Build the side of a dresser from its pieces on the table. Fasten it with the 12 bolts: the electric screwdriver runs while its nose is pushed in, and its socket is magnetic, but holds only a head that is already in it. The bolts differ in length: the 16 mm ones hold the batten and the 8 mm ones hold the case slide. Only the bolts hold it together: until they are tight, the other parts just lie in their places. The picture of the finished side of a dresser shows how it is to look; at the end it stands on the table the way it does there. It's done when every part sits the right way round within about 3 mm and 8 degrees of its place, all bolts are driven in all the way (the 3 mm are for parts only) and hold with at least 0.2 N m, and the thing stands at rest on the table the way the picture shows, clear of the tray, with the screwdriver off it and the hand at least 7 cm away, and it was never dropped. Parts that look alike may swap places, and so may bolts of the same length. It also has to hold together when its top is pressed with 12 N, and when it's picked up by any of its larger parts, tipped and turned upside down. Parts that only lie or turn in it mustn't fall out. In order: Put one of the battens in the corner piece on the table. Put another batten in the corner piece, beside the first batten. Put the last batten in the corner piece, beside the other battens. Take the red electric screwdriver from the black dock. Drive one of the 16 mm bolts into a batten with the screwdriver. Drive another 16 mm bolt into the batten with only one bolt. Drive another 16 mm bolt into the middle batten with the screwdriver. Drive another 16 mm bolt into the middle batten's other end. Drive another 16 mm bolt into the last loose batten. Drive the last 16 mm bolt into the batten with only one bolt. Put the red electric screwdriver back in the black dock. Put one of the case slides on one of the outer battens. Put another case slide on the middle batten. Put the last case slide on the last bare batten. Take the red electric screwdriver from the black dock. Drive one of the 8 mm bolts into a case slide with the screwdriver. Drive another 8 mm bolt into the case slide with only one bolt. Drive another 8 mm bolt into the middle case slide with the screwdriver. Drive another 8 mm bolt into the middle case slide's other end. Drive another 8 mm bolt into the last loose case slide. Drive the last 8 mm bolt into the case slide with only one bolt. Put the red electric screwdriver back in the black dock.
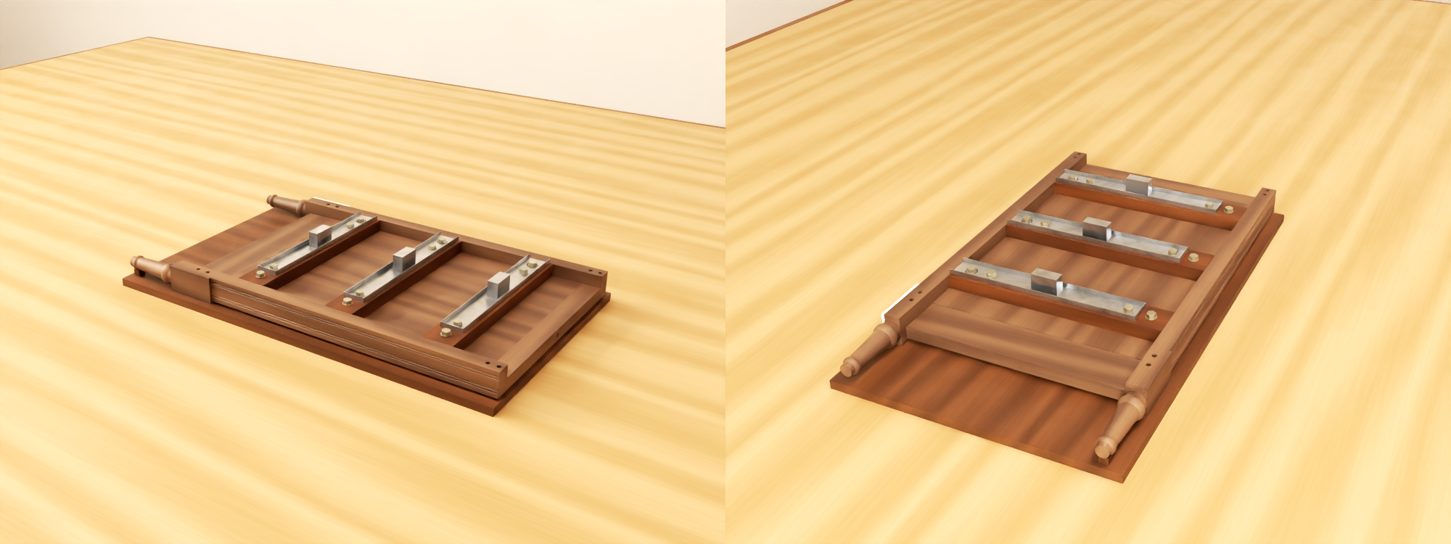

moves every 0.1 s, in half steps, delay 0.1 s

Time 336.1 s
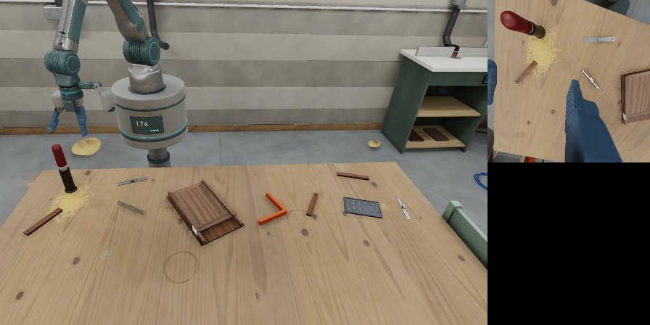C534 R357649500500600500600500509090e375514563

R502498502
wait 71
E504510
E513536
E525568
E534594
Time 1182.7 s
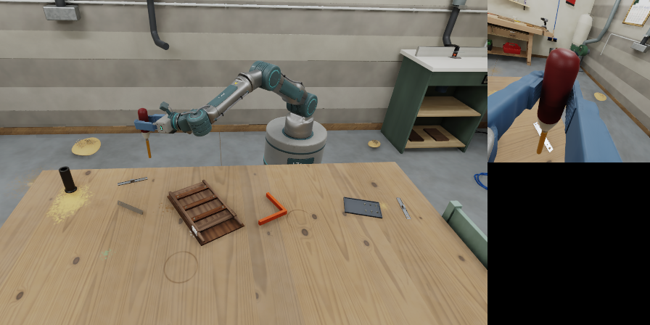C534 R403646528409517537538500593032e524613573

hold
R503496503
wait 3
B500499500
B500494500
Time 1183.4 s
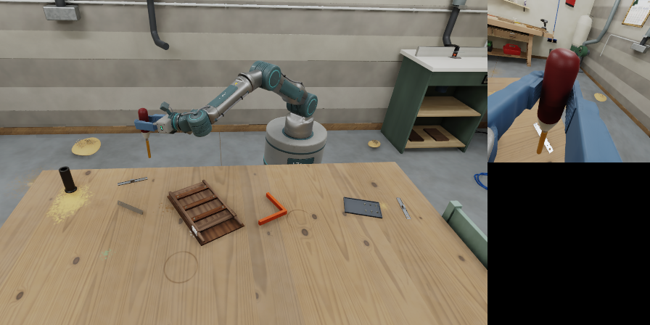C534 R403646528409517537538501593032e524613573

B500484500
B501472500
B501461500
B501452501
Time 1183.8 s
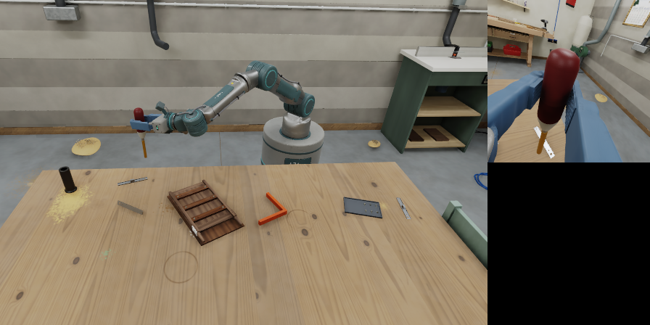C534 R397646527409517537538501593032e518613573

B501444501
B502438500
B502433500
B501431500
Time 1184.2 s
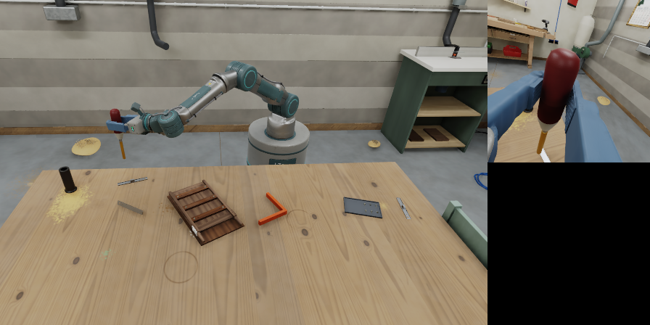C534 R371646524409517537538501593032e488613569

B501431501
B501432500
B501436500
B501441500
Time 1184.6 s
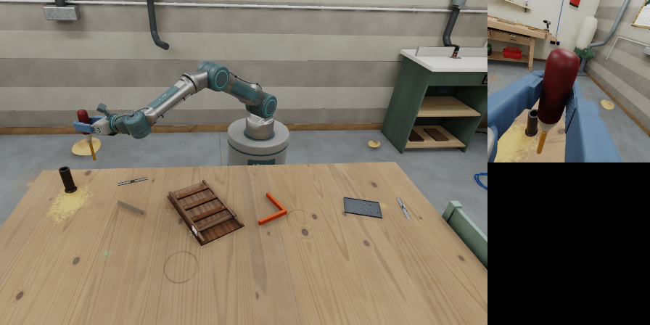C534 R343646520409517537537501593032e461613566

B502449501
B501457501
B501467500
B500478500
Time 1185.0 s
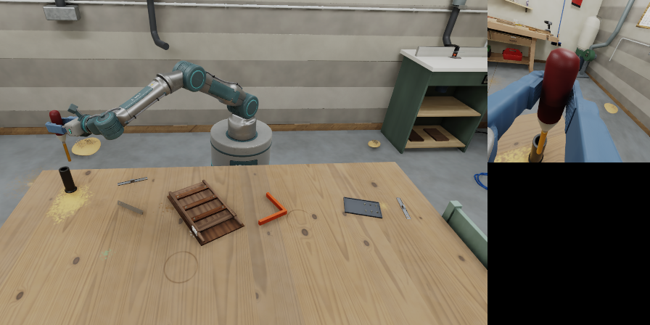C534 R323646517408517537537501593032e442613563

B500490500
R505494502
hold
hold
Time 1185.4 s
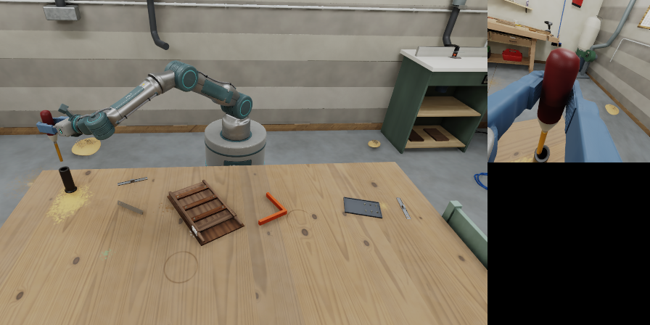C534 R319646517408516537537501593032e440613563

hold
hold
hold
hold
hold
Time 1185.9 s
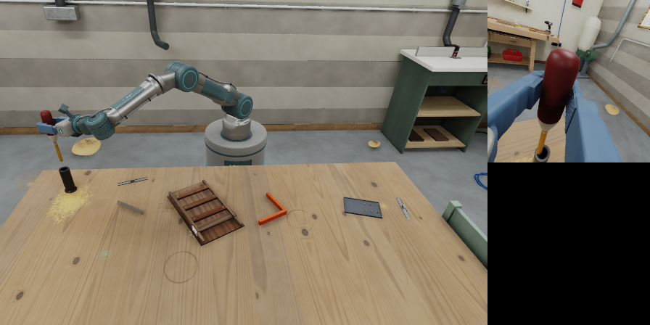C534 R319646517408517537537501593032e440613563

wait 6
R502504504
R502514506
R504520505
R503518503
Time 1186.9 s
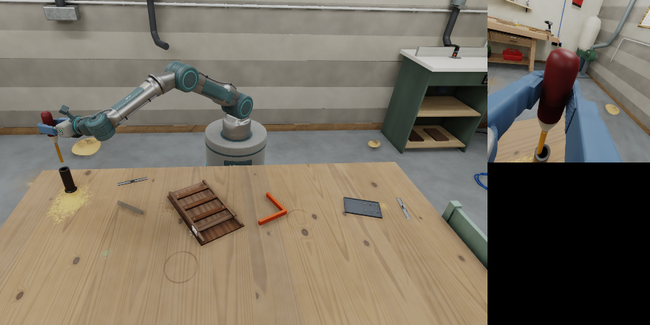C534 R319648517408517537537501593032e439614563

R505510502
R503502503
hold
hold
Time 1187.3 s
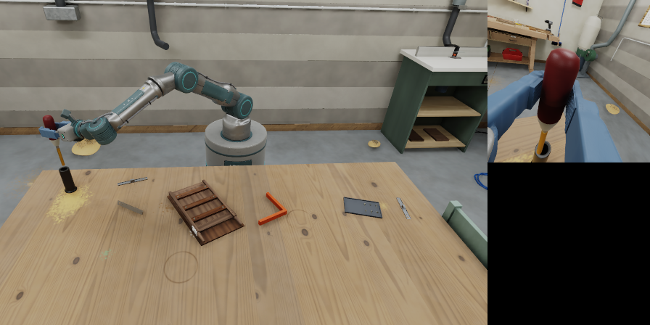C534 R319651517408517537537501593032e439614562

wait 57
R492504512
R477514524
R476528527
R490532517
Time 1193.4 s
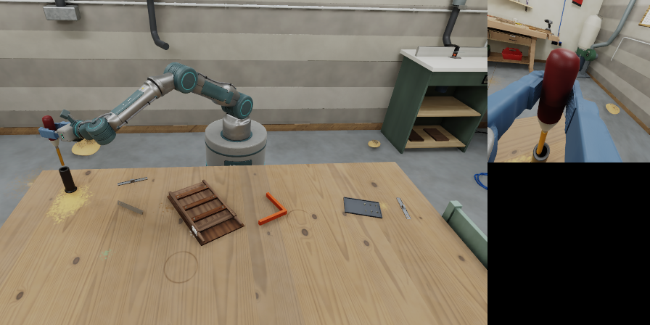C534 R316654520409517537538501593032e437615563

R502540504
R504546500
R503552503
R503550503
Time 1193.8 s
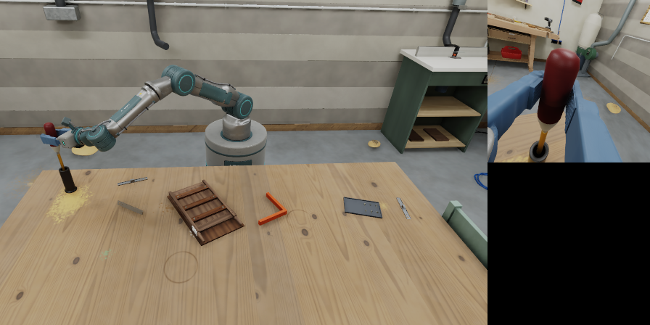C534 R315664521409517537537501593032e435619562

R503542503
R503532503
R503516503
hold
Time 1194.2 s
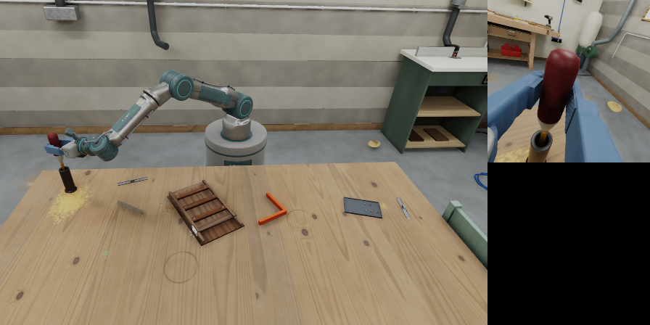C534 R315672521409516537537501593032e434622561

hold
hold
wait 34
R501496502
R501500502
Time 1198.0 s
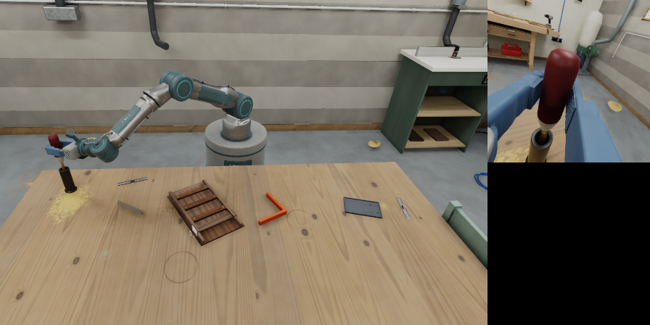C534 R315673521409517537537501593032e434622561

R503506501
R503508501
R503508501
R503506501
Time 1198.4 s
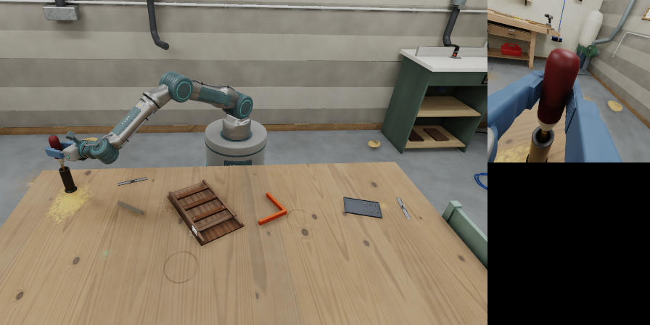C534 R315675521409517537537501593032e434623560

R503506501
R503506501
R501506502
R501508502
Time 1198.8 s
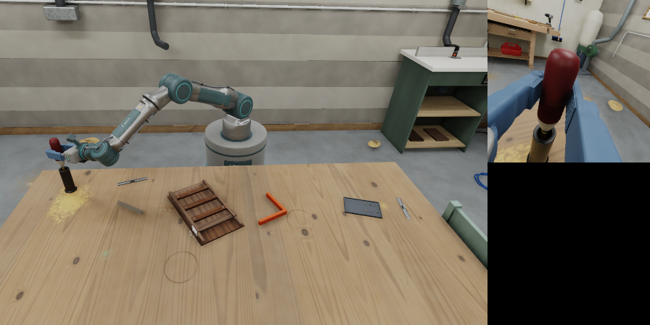C534 R315677521409517537537501593032e433625559

R502508504
R503508503
R503506503
R503506501
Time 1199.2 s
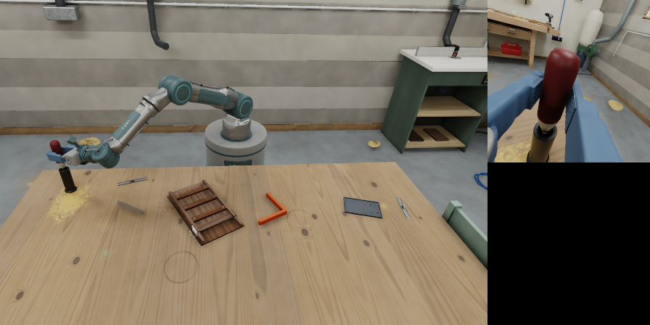C534 R315680521409517537537501593032e433626559

R503506501
R503506501
R503506503
R503504503
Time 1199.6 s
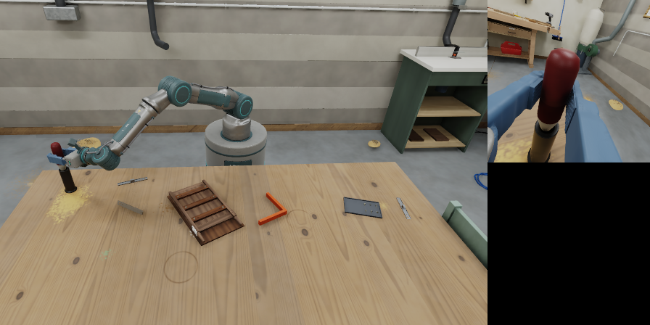C534 R315682520409517537537501593032e433627559

R503502503
R503502503
R503504503
hold
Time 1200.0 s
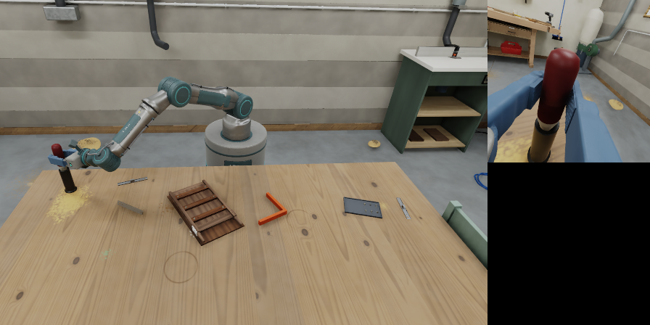C534 R315684521409517537538501593032e432628558

R503500501
hold
R503498501
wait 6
R503498501500500500515
R503498501500500500510
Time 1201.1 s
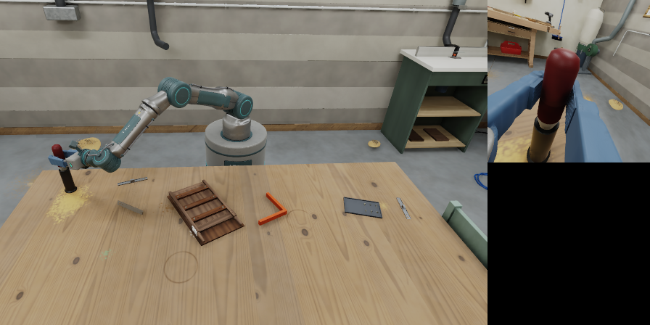C534 R315684521409516537538500593032e432629558

hold
hold
hold
hold
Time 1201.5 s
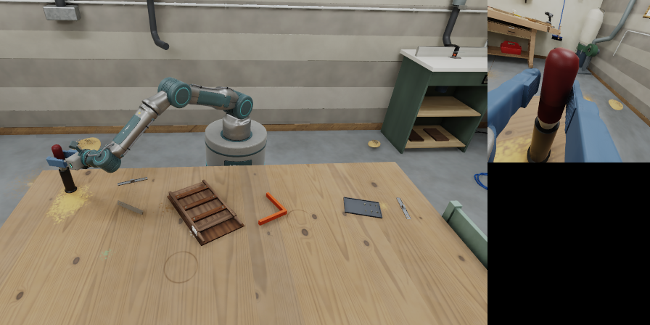C534 R316684521409516537538500593042e432629558

R502498504499500498510
R502496506
R510494504500500500520
R534496499
R558498489
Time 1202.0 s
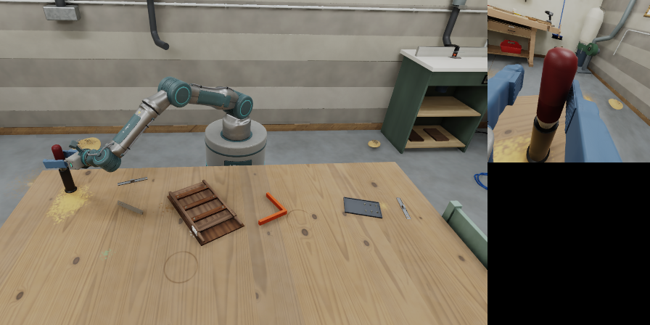C534 R317684521409517537538500593062e434627558

R568496481
R566498476
R562498477
R555500482
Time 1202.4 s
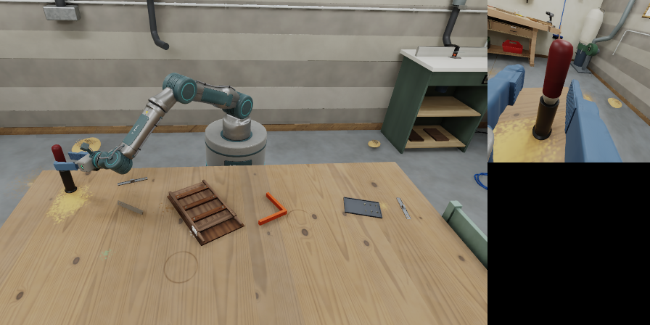C534 R329684517408517537537500593062e439623556

R531498492
R511498500
hold
hold
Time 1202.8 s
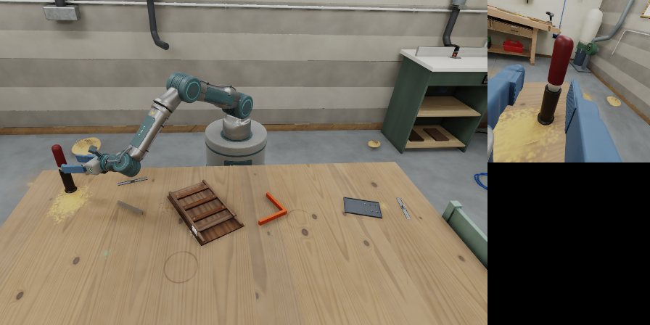C534 R336685515409517537538500593062e442621554

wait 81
E501499
E515497
E542492
E576486
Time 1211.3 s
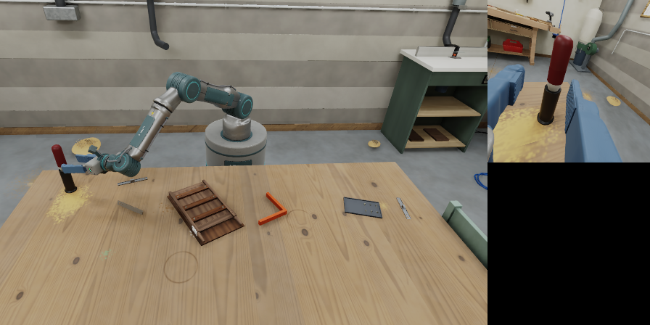C534 R336685515409517537538500593062e442621554

E608480
E631476
E639475
E632476
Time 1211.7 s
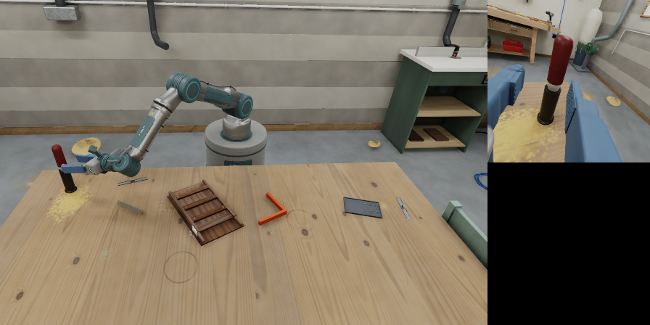C534 R336685515409517537538500593062e442621554

E611480
E577486
hold
hold
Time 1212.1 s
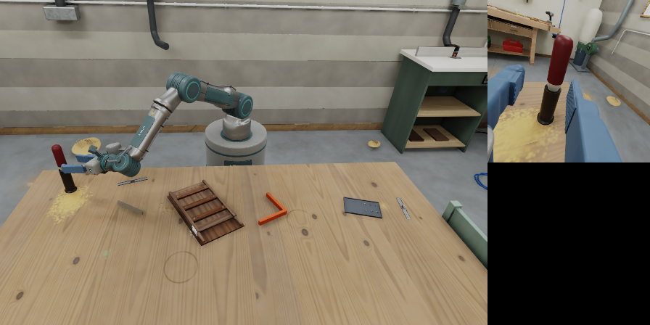C534 R336685515409517537538500593062e442621554

hold
hold
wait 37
R504498500
R518502497497500499500
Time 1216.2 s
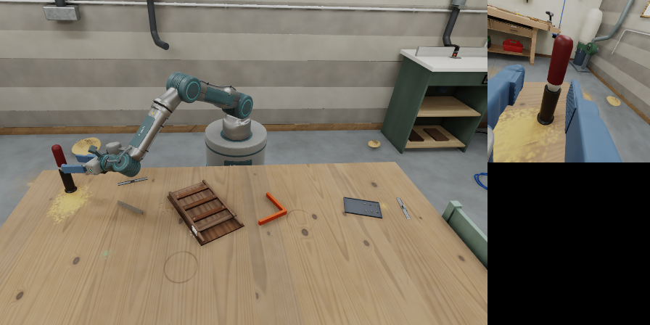C534 R336685514409517537538500593062e442621554

R536508492497500499490
R555512487497502497500
R569520481495502494500
R584528476494504492500
